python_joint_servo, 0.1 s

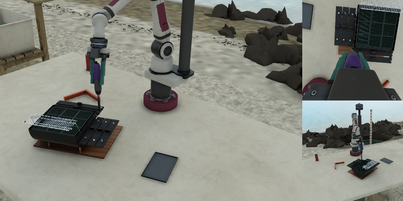R joints 15 4 116 -1 56 -64, 358 -51 236, 24 12 -96, 43 -90 0, 29. Camera 1178 902 839, -68 -55 -49, -64 77 1
arm.servo_j([0.262, 0.077, 2.028, -0.023, 0.984, -1.111])
arm.gripper.move(0.029)

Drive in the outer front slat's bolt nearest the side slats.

arm.servo_j([0.262, 0.073, 2.020, -0.030, 0.999, -1.111])
arm.gripper.move(0.000)
